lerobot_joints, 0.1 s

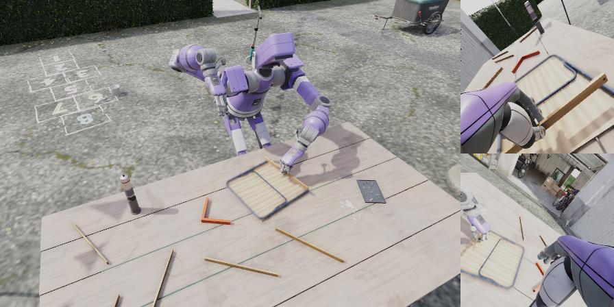R joints 72 125 -7 113 121 -72 16, 369 -383 381, 0 0 -100, 100 0 0, 96, tips 15 -12 123, 21 106 124, 4 106 125, -13 107 122. L joints 110 6 -76 62 90 -60 -30, 588 -130 60, 0 -1 -100, -17 98 -1, 0, tips 17 -42 122, 24 -58 125, 6 -57 125, -11 -44 55. Torso joints 305. Base. Camera 1430 -815 1063, -70 31 -64, 42 91 -1
{"right_j1.pos": 72.2, "right_j2.pos": 124.9, "right_j3.pos": -6.9, "right_j4.pos": 113.2, "right_j5.pos": 121.2, "right_j6.pos": -72.4, "right_j7.pos": 15.9, "right_grip.pos": 100, "right_thumb_x.pos": 14.9, "right_thumb_y.pos": -11.9, "right_thumb_z.pos": 123.1, "right_index_x.pos": 21.1, "right_index_y.pos": 105.6, "right_index_z.pos": 124.2, "right_middle_x.pos": 3.9, "right_middle_y.pos": 106.2, "right_middle_z.pos": 125.3, "right_ring_x.pos": -12.6, "right_ring_y.pos": 106.7, "right_ring_z.pos": 121.6, "left_j1.pos": 110.3, "left_j2.pos": 5.6, "left_j3.pos": -76.3, "left_j4.pos": 62.0, "left_j5.pos": 89.7, "left_j6.pos": -60.4, "left_j7.pos": -30.0, "left_grip.pos": 0, "left_thumb_x.pos": 16.7, "left_thumb_y.pos": -42.5, "left_thumb_z.pos": 122.4, "left_index_x.pos": 23.8, "left_index_y.pos": -58.5, "left_index_z.pos": 124.7, "left_middle_x.pos": 6.0, "left_middle_y.pos": -57.2, "left_middle_z.pos": 124.6, "left_ring_x.pos": -10.7, "left_ring_y.pos": -43.5, "left_ring_z.pos": 55.3, "t1.pos": 305.4, "forward.pos": 0.0, "left.pos": 0.0, "turn_left.pos": 0.0}

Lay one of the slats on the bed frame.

{"right_j1.pos": 72.2, "right_j2.pos": 125.0, "right_j3.pos": -6.9, "right_j4.pos": 113.2, "right_j5.pos": 121.2, "right_j6.pos": -72.4, "right_j7.pos": 15.9, "right_grip.pos": 100, "right_thumb_x.pos": 14.9, "right_thumb_y.pos": -11.9, "right_thumb_z.pos": 123.1, "right_index_x.pos": 21.1, "right_index_y.pos": 105.6, "right_index_z.pos": 124.3, "right_middle_x.pos": 3.9, "right_middle_y.pos": 106.2, "right_middle_z.pos": 125.3, "right_ring_x.pos": -12.6, "right_ring_y.pos": 106.7, "right_ring_z.pos": 121.6, "left_j1.pos": 108.9, "left_j2.pos": 5.9, "left_j3.pos": -75.3, "left_j4.pos": 62.0, "left_j5.pos": 90.6, "left_j6.pos": -59.5, "left_j7.pos": -32.9, "left_grip.pos": 0, "left_thumb_x.pos": 16.8, "left_thumb_y.pos": -54.4, "left_thumb_z.pos": 117.4, "left_index_x.pos": 22.7, "left_index_y.pos": -52.5, "left_index_z.pos": 122.6, "left_middle_x.pos": 5.5, "left_middle_y.pos": -51.8, "left_middle_z.pos": 122.4, "left_ring_x.pos": -10.7, "left_ring_y.pos": -43.5, "left_ring_z.pos": 55.2, "t1.pos": 305.4, "forward.pos": 0.0, "left.pos": 0.0, "turn_left.pos": 0.0}
